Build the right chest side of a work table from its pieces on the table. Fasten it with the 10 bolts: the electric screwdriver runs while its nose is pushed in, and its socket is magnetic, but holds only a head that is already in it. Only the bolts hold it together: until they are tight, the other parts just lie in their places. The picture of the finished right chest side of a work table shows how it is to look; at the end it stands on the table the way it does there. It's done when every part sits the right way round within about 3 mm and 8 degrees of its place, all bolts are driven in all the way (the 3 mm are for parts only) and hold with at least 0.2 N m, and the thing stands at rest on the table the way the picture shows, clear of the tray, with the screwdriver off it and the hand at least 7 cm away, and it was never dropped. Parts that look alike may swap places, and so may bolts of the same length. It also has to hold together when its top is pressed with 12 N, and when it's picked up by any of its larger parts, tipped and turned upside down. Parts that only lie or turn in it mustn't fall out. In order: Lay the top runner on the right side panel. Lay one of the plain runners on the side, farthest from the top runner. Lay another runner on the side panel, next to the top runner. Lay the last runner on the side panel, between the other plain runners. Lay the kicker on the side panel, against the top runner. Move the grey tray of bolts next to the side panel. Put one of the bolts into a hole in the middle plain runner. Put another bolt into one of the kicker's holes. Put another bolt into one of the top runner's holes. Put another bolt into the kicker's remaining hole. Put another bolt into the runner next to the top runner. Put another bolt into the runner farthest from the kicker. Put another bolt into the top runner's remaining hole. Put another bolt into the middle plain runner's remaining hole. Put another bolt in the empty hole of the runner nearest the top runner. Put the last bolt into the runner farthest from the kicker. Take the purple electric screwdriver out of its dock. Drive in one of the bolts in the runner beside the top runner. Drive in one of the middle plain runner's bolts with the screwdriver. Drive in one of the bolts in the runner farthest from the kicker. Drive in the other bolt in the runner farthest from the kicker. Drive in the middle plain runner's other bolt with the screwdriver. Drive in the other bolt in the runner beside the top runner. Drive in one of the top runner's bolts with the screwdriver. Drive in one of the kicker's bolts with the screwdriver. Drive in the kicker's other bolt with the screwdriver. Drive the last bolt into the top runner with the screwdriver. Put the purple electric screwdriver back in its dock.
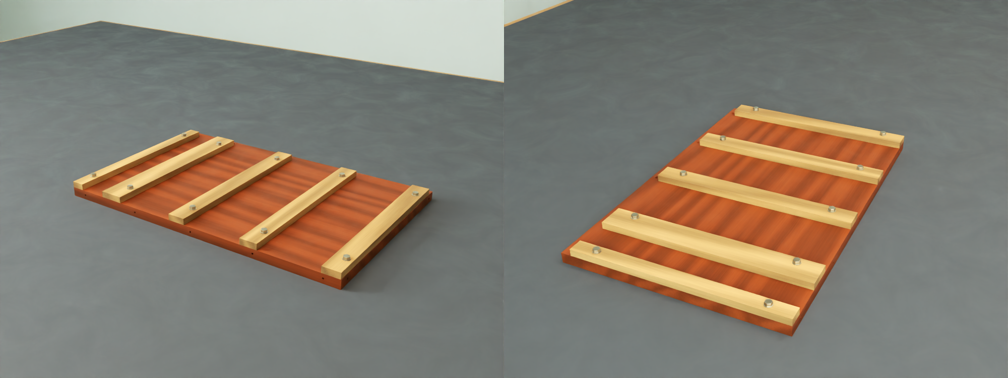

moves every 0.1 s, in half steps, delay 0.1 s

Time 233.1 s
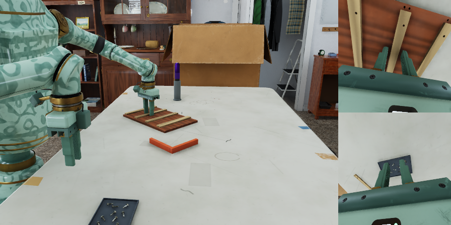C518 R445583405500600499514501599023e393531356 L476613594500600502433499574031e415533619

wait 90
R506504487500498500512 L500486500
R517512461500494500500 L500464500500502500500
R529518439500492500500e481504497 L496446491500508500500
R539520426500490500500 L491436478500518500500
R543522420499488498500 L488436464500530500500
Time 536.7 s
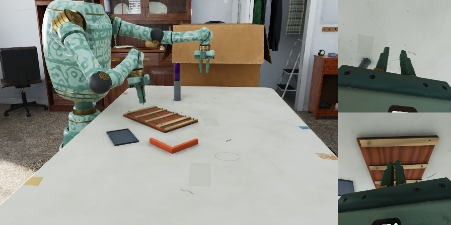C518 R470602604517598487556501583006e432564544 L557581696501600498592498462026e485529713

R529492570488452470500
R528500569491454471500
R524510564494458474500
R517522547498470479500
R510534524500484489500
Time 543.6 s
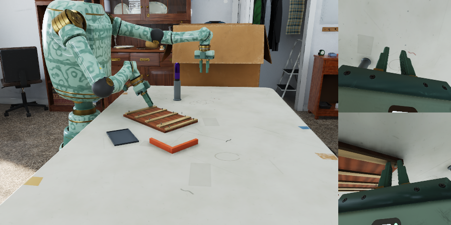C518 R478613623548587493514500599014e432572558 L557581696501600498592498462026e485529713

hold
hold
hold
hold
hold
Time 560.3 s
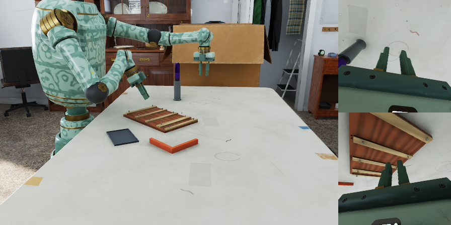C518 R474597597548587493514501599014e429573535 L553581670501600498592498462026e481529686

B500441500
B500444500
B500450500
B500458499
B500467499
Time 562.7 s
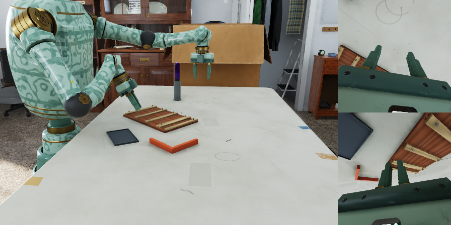C518 R469597556548587493514500599014e423573495 L546576632502600498594498466060e474529651

L460420546499480503500
L458426551499478503500
L451440559499474503500
L443458566499470503500
L439482572499468503500
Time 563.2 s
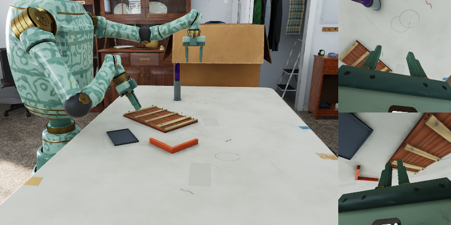C518 R469597556548587493514500599014e423573495 L535556645502600498599497485060e469525670

L439502574499468503500
L442512571499468503500
L445516566501470502500
L453512554501476502500
L463508541499482503500
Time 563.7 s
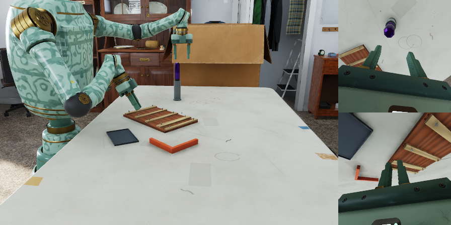C518 R469597556548587493514500599014e423573495 L520556665503600499599498514060e454523690

L479506522
L492502507
L498500501500498500500
hold
L498498501500500500500
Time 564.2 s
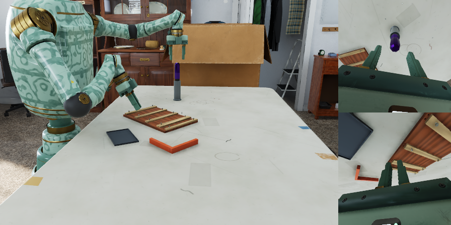C518 R469597556548587493514500599014e423573495 L515558670502600499597499522060e449522695

hold
hold
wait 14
L500500500500500500488
L499510498500496500500
L501526497500492500500
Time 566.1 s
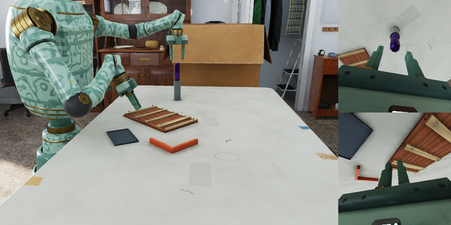C518 R469597556548587493514500599014e423573495 L515558671502600499597499523048e449522695

L502536499500490500500
L500542500500488500500
L499546498
L499548498500496500500
L500548500
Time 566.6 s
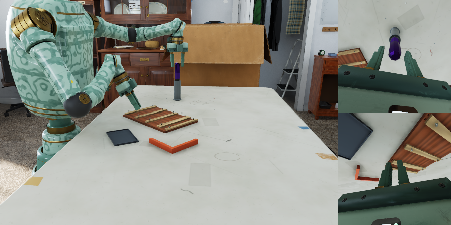C518 R469597556548587493514500599014e423573495 L515569670501600499595499531048e448526695

L500546500
L498536501
L498524501501500497460
L500512500499500498460
L500504500500498500469
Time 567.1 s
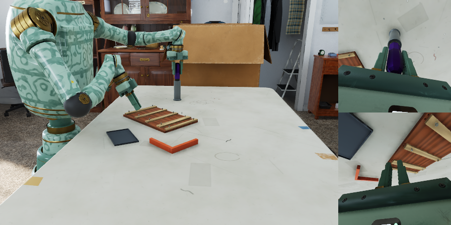C518 R469597556548587493514500599014e423573495 L515579670502600499595498531028e446531694

L500502500
hold
hold
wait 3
Le500486506
hold
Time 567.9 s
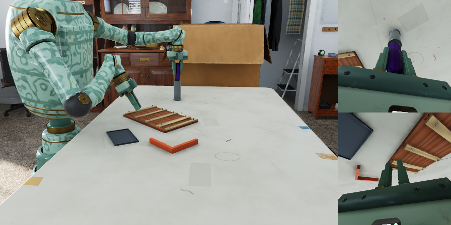C518 R469597556548587493514500599014e423573495 L515579670502600499595499532028e446531694

hold
hold
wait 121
R500500500500498500486
R499500503500488504500 L500492500
R499502503500474511500 L500482500
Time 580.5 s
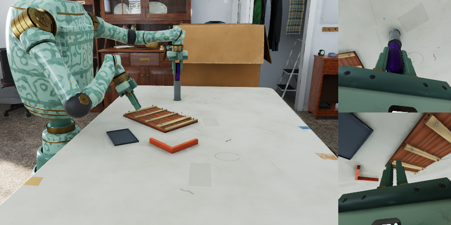C518 R469597556548587493513500599000e423573494 L515579670502600499595499532028e447529695

R499502503501468513500 L498464501
R498500501501466513500 L497454499
R496500502499466513500 L499450498
R496502502497466514500 L499450498
R496502500497466514500 L499450498
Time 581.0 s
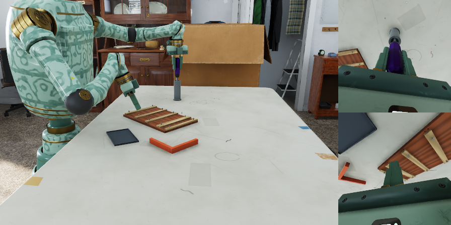C518 R468597556538592505485501599000e427568488 L515570670502600499595498532028e447526696

R497502499496466512500 L500448500
R496502500496466512500 L500448500
R497500499494466513500 L499448498
R497500499494466511500 L499448498
R497500499493466509500 L500448500
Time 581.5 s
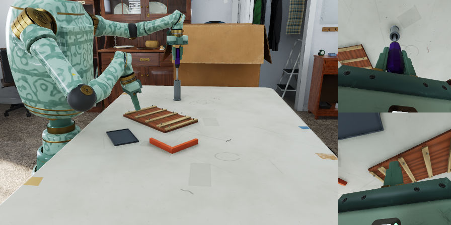C518 R468598556524596512454500589000e431564485 L515556670502600499595498532028e449520696

R497502499491466510500 L496454491
R497502499491466510500 L494460479
R497502497491466510500 L491472467
R498500496491466510500 L488484460
R498500496490466508500 L484494455
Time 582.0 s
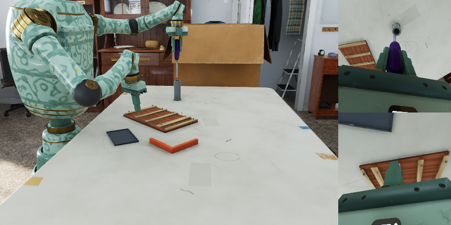C518 R468598556511599510428501570000e435561486 L514546666502600499595498532028e451514695

R498502496488466507500 L483498453
R497502497488466507500 L481500454
R498500496490466506500 L483500453
R498500496489466505500 L483500453
R500500496486466503500 L483500453
